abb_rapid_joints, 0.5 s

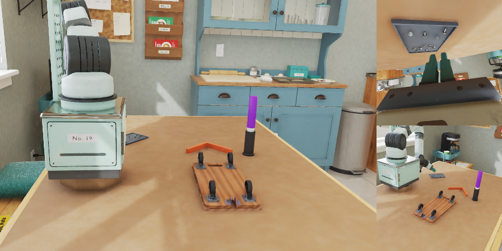R joints -106 65 -15 139 14 -69 24, 66 390 57, 27 73 -62, -94 35 0, 11. Camera 144 -1026 453, 14 95 -26, 99 -14 4
MoveAbsJ [-105.6,65.4,-15.2,138.9,14.2,-68.7,24.3], vmax, fine, tool0;
g_MoveTo 11.0;

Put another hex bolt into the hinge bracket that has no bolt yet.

MoveAbsJ [-105.0,69.6,-14.1,136.2,15.1,-70.2,24.5], vmax, fine, tool0;
